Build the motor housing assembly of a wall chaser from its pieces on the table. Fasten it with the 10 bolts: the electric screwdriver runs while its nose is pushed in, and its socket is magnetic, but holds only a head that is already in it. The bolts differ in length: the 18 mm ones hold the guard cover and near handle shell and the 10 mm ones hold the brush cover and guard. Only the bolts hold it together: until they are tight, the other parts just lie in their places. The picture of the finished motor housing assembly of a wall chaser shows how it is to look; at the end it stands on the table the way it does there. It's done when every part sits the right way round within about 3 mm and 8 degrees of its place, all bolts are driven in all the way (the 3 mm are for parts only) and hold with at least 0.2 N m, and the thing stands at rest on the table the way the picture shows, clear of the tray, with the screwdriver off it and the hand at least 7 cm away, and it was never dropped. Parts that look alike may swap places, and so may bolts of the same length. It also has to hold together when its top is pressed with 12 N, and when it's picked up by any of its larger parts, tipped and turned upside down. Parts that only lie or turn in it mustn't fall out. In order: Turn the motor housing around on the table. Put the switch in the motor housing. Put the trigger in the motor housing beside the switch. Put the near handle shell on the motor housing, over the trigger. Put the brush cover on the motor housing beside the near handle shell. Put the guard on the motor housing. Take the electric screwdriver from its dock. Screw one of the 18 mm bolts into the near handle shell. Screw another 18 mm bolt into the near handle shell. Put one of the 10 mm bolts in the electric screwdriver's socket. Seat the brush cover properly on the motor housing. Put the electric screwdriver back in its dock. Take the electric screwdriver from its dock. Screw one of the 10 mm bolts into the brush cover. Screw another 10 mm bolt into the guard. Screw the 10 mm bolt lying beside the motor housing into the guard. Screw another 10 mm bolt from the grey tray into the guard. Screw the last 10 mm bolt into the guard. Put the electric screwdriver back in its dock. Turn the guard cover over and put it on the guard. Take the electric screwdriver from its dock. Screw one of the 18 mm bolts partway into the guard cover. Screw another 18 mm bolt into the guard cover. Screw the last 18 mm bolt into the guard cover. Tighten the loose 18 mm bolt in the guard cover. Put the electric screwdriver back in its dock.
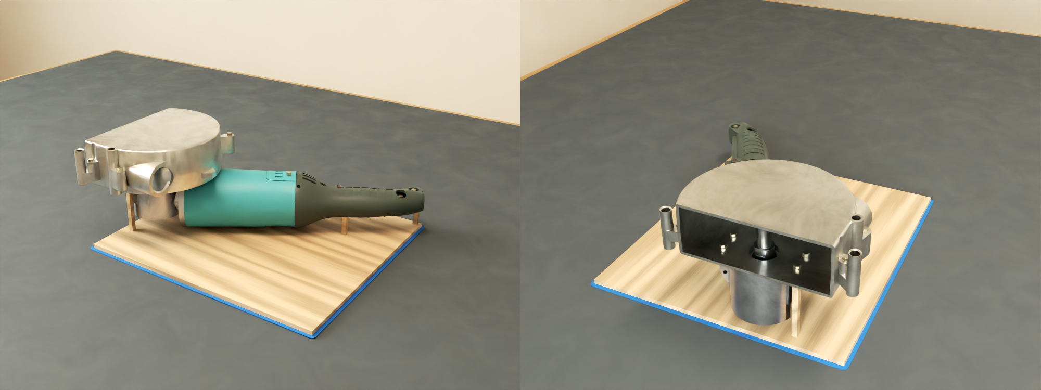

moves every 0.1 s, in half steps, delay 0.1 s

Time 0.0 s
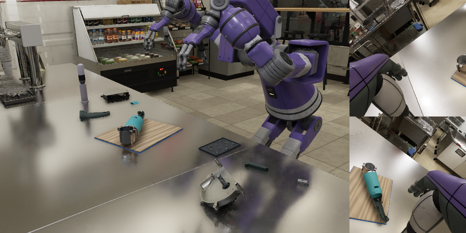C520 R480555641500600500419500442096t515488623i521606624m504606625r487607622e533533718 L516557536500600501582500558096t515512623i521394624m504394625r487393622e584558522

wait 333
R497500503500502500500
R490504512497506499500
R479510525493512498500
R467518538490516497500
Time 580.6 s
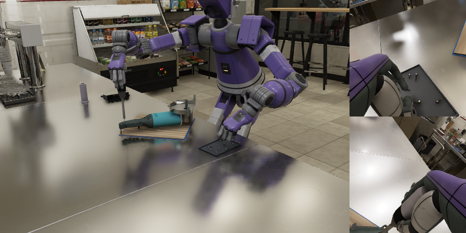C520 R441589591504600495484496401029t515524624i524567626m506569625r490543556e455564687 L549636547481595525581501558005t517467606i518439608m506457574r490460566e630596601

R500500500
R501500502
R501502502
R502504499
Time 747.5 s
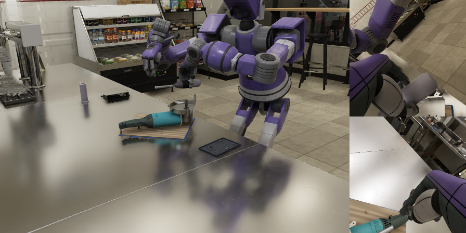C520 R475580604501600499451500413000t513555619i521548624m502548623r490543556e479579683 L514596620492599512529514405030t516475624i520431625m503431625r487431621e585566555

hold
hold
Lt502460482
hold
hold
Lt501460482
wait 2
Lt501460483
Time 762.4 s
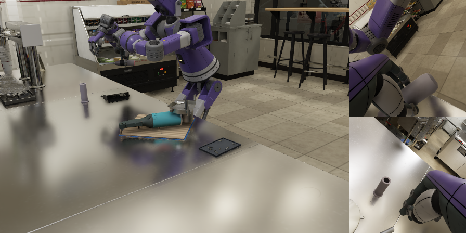C520 R377580757500600499431500428000t513555619i521548624m502548623r490543556e401579832 L419596763495599513505514401030t515476624i521431626m503431625r487430621e472566681

B500475500
B501477500
B501478500
B500479500
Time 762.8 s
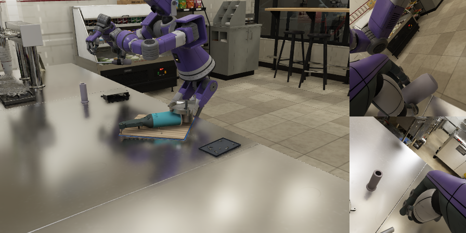C520 R370580766500600499431500428000t513555619i521548624m502548623r490543556e394579841 L413596772495599513505514401030t515476624i521431626m503431625r487430621e465566690

B500481501
B500484501
B500486500
B500487500
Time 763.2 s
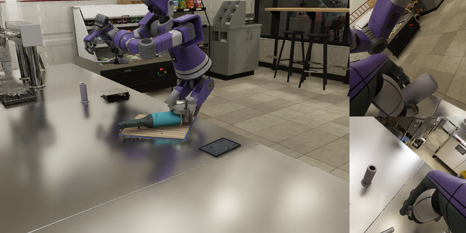C520 R366580772500600499431500428000t513555619i521548624m502548623r490543556e389579847 L408596778495599513505514401030t515476624i521431626m503431625r487430621e461566697

B500489500
B500492500
B500494500
B500496500
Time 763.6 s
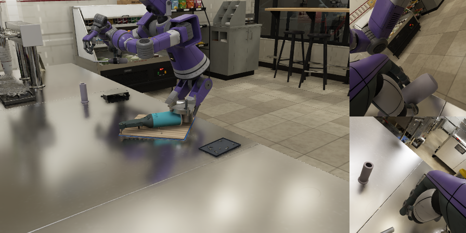C520 R363580775500600499431500428000t513555619i521548624m502548623r490543556e386579851 L405596782495599513505514401030t515476624i521431626m503431625r487430621e457566701

B500498500
hold
hold
hold
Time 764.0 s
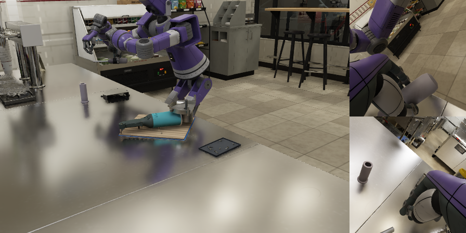C520 R363580776500600499431500428000t513555619i521548624m502548623r490543556e386579852 L405596782495599513505514401030t515476624i521431626m503431625r487430621e457566702

hold
hold
hold
hold
hold
hold
hold
hold
hold
Lm501513495
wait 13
R498500501
R486500507500502500500
R470500517500506500500
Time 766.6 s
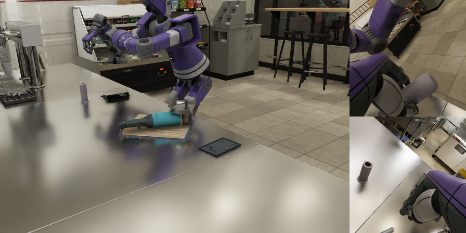C520 R362580776500600499430500428000t513555619i521548624m502548623r490543556e386578852 L405596782495599513505514401030t515476624i521431626m504431625r487430621e457566702

R449500529500512500500
R435498539500514500500 Lt504460483
R430498541501514502500
R430498536501514502500 L500496500t503460483
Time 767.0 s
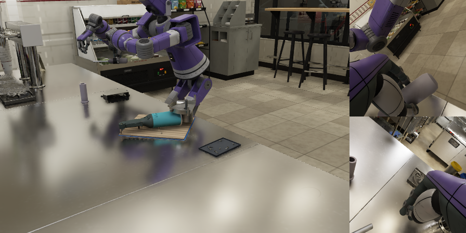C520 R348580784500600499424500435000t513555619i521548624m502548623r490543556e386576856 L405596782495599513505514401030t516476624i521431626m504431625r487431621e457566702

R443498530501512502500 L500476500
R456494525501510502500 L502450499
R476496515500506500500 L499422498
L498404494504498499500
